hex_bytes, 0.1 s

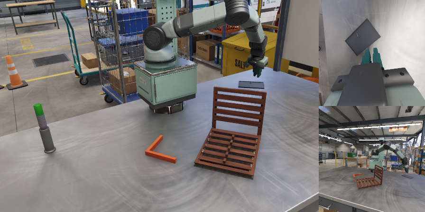R 525 553 1465, 19 92 36, 71 13 -70, 11. Camera 656, -3 44 90, 100 6 0

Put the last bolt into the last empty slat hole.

8907708D781481B713E03
